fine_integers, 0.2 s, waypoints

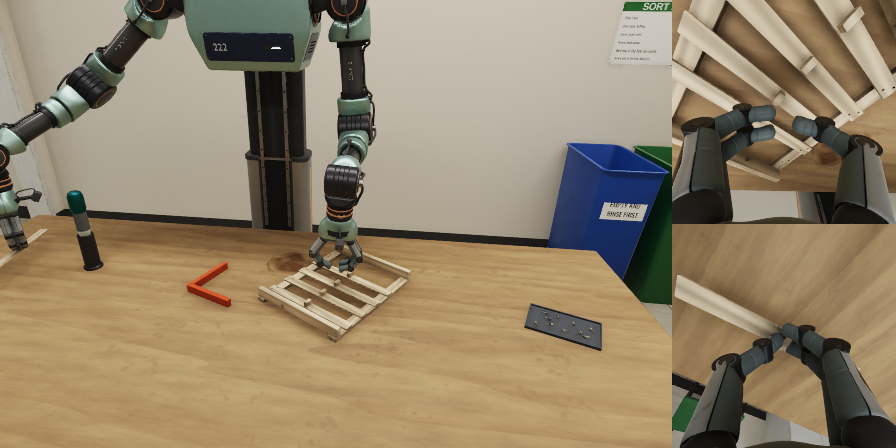R 351 -598 64, 2 4 -100, 73 68 4, 0, tips 0 -9 145, 12 6 147, -12 9 147. L 348 249 58, -8 -7 -99, 12 -99 6, 16, tips 0 17 130, 12 -16 131, -12 -16 130. Base. Camera 1240 361 605, -90 -11 -43, -13 99 1
35136,-59777,6416,12501,28747,675,0,0,-888,14474,1152,556,14675,-1152,871,14651,34815,24901,5751,30722,1818,-1275,1589,0,1708,12955,1151,-1599,13074,-1151,-1585,13047,0,0,0

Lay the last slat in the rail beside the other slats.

39712,-57620,7782,14516,27647,1681,0,0,-502,14306,1152,492,14639,-1151,283,14435,34890,24911,5724,30710,1818,-1281,1635,0,1738,12959,1152,-1583,13077,-1151,-1597,13040,-11,-10,1
